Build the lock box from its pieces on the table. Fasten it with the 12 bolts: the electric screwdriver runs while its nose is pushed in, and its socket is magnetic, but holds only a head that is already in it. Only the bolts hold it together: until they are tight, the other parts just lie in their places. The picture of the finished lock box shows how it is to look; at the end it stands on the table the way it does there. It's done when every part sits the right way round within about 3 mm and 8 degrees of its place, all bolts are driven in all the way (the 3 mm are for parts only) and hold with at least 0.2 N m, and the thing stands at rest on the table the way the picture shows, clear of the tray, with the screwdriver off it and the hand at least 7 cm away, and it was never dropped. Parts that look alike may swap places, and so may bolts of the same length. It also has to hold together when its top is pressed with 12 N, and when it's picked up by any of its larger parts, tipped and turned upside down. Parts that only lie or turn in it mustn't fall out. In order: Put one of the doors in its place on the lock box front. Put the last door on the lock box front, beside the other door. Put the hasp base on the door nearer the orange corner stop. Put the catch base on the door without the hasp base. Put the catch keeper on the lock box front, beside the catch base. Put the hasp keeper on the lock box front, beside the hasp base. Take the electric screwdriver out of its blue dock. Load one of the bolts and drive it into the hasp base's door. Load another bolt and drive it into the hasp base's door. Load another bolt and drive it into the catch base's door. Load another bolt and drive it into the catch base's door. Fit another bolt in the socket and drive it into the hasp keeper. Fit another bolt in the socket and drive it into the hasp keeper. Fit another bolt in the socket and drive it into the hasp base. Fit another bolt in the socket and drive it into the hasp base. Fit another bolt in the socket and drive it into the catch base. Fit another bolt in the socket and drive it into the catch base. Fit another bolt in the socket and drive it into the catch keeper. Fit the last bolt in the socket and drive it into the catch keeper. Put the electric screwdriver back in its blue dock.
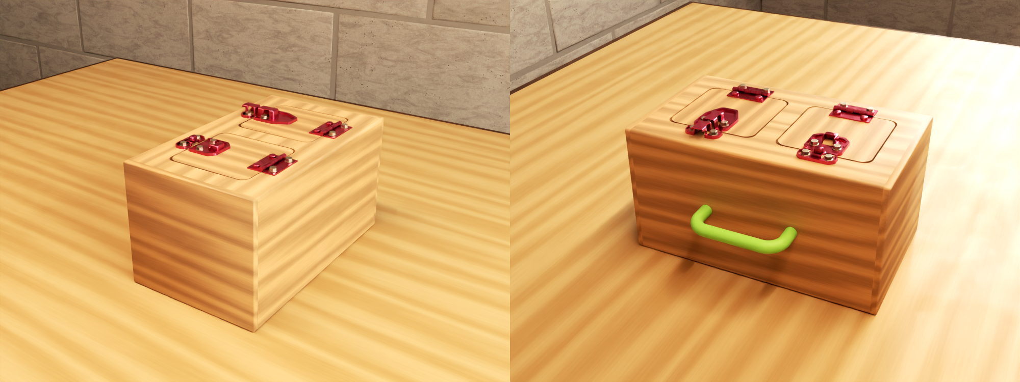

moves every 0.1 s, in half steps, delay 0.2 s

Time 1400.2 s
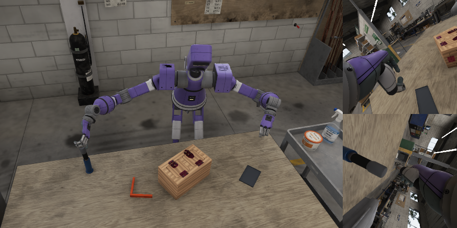C540 R369775508424534445560507421000t564596580i523580605m505584611r487578606e427769614 L642774525486594469539534586007t517469606i518437608m507457574r490460566e668772624

hold
hold
hold
hold
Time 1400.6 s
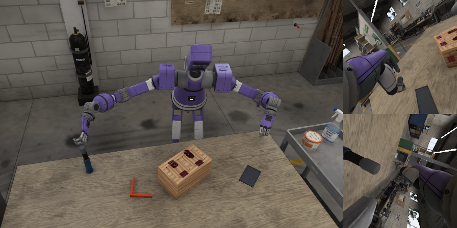C540 R369771508424534445560507421000t564596580i523580605m505584611r487578606e427768614 L642774525486594469539534586007t517469606i518437608m507457574r490460566e668772624

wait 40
Lt500501500i500499500
Lt500507501i499494500
Lt499512500i498488500
Lt498516503i497484503
Lt497516510i498483511
Lt498515515i499484517
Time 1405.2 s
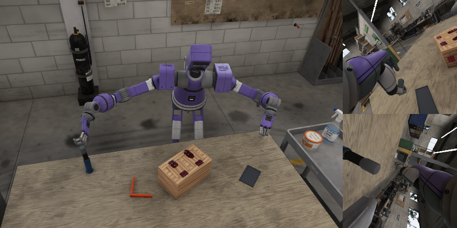C540 R369771508424534445560507421000t564596580i523580605m505584611r487578606e427768614 L642774525486594469539534586024t516480607i516426609m507457574r490460566e668772624

Lt500518514i500483513
Lt502519508i501487507
Lt502516502i500488500
Lt500509499i500491498
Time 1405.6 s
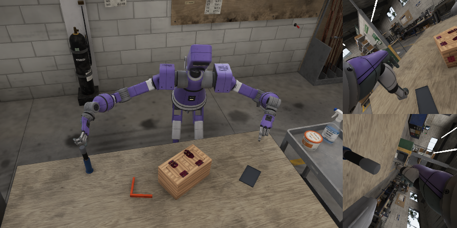C540 R369771508424534445560507421000t564596580i523580605m505584611r487578606e427768614 L642774525486594469539534586057t515502624i515403625m507457574r490460566e668772624

Lt499505499
hold
Li500499500
hold
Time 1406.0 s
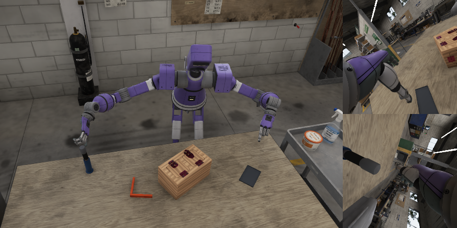C540 R369771508424534445560507421000t564596580i523580605m505584611r487578606e427768614 L642774525486594469539534586072t515512623i515395624m507457574r490460566e668772624

hold
hold
hold
hold
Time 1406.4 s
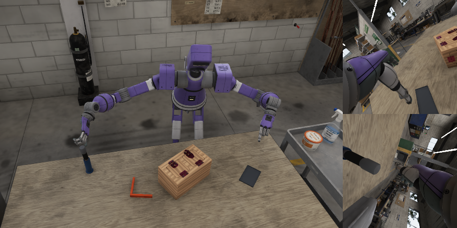C540 R369771508424534445560507421000t564596580i523580605m505584611r487578606e427768614 L642774525486594469539534586072t515513623i515394624m507457574r490460566e668772624

hold
hold
hold
hold
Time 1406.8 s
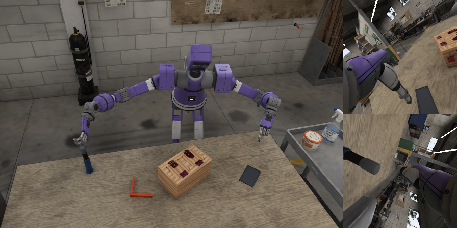C540 R369771508424534445560507421000t564596580i523580605m505584611r487578606e427768614 L642774525486594469539534586072t515513623i515394624m507457574r490460566e668772624

hold
hold
hold
hold
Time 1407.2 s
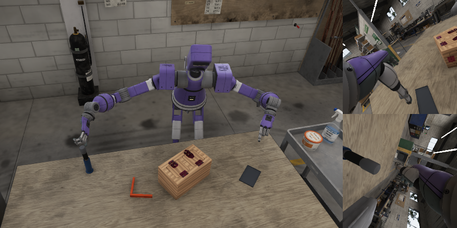C540 R369771508424534445560507421000t564596580i523580605m505584611r487578606e427768614 L642774525486594469539534586072t515513623i515394624m507457574r490460566e668772624

done
